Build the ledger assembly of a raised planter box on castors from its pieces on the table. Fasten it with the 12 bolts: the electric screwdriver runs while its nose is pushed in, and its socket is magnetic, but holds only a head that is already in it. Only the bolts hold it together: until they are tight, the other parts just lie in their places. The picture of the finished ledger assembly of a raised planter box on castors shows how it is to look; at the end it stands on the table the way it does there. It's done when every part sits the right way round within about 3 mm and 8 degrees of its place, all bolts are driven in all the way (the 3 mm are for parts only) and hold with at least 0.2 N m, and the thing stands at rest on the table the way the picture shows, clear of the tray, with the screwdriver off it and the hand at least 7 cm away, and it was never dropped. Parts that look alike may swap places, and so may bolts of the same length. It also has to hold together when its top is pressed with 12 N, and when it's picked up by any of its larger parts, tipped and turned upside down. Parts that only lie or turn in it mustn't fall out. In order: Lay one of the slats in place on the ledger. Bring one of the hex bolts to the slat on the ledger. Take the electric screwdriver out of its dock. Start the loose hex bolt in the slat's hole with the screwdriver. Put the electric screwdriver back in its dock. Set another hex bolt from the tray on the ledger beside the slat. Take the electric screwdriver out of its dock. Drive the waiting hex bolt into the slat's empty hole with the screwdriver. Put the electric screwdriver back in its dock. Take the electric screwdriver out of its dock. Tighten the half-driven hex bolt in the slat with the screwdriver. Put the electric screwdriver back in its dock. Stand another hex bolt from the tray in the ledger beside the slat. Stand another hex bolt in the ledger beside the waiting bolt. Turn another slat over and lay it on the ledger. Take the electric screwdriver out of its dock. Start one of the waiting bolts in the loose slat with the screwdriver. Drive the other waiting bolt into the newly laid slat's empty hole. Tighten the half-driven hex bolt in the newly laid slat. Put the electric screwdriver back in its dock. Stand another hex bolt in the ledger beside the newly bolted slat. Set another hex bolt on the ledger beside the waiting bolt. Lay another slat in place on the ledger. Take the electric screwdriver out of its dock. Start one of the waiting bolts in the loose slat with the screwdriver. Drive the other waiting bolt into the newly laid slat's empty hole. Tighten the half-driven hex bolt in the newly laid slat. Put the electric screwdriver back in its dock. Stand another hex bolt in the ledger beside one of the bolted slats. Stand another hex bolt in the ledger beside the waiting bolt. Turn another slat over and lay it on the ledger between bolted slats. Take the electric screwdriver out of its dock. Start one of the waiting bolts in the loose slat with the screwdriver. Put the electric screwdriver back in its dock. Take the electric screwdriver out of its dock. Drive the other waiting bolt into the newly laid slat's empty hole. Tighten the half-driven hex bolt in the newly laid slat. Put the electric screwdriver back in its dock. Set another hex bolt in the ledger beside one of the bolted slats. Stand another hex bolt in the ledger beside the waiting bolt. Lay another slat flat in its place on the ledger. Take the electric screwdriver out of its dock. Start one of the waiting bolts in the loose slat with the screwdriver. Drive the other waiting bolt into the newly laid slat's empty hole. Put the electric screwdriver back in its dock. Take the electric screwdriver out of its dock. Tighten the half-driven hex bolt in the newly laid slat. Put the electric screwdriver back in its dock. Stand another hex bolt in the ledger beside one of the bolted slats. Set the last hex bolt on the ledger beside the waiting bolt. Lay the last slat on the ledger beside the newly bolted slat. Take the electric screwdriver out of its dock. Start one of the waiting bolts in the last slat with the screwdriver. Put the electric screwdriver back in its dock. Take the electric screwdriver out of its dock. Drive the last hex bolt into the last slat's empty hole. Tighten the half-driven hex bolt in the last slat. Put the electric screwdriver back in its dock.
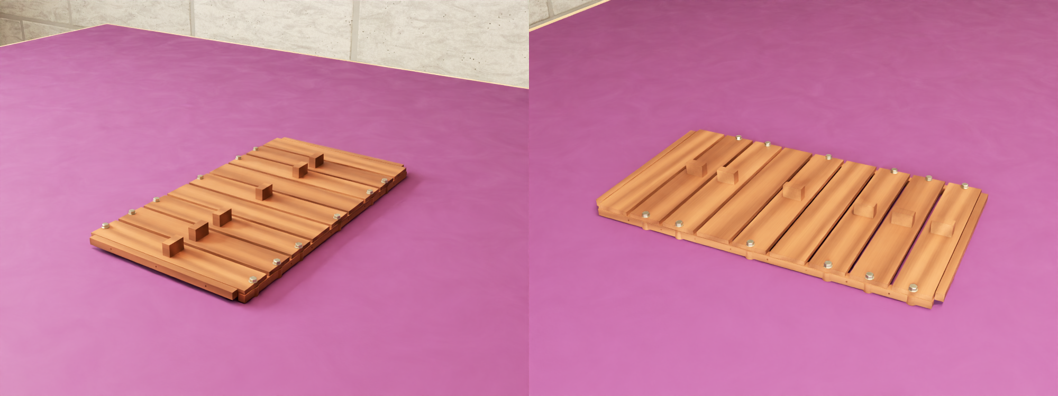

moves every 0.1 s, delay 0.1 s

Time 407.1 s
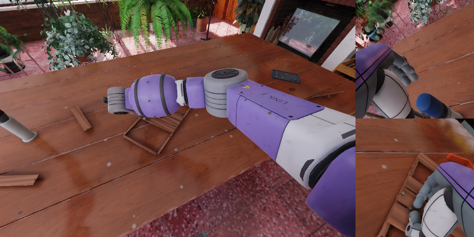C550 R472613357503600506549494587000t518536607i519558608m506543572r490540565e531549319 L356554329502600500564499423058t515490624i521417625m504417625r487416622e396539249 E477550

R500500500
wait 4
R500500500
hold
hold
R501499501
hold
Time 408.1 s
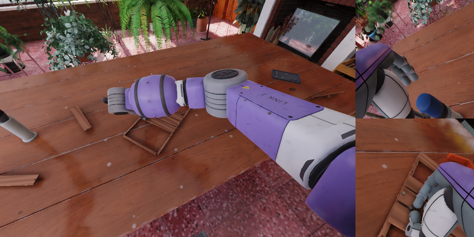C550 R472613357503600506549494587000t517536606i519558608m506543574r490540566e531549319 L356554329502600500564499423058t515490624i521417625m504417625r487416622e396539249 E477550

hold
R500500501
R501500503
hold
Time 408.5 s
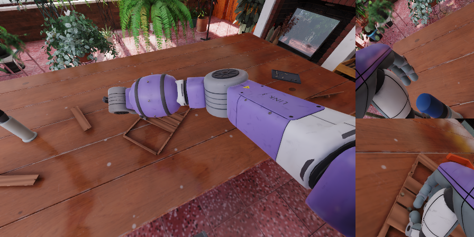C550 R472613357503600506549494587000t517536607i519558608m506543574r490540566e531549319 L356554329502600500564499423058t515490624i521417625m504417625r487416622e396539249 E477550

hold
R499500497
R497501495
R497501496
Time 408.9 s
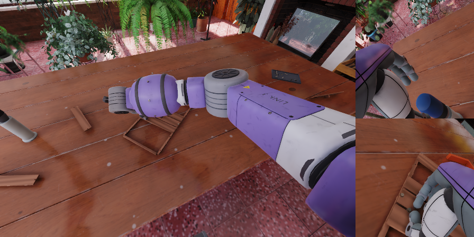C550 R472613357503600506549494587000t517536607i519558608m506543574r490540566e531549319 L356554329502600500564499423058t515490624i521417625m504417625r487416622e396539249 E477550

hold
R501500501
R502500504
R502500504
